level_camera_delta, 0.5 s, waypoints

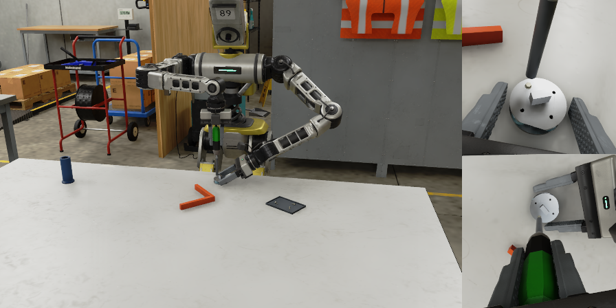R -59 529 1652, 0 100 0, 100 0 -1, 27. L -41 682 1664, -87 50 -4, -5 1 100, 66. Base. Camera 697, 0 33 94, 100 1 0

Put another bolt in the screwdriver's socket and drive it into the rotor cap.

R492471515500500501473 L527476501500500500500 B500500500
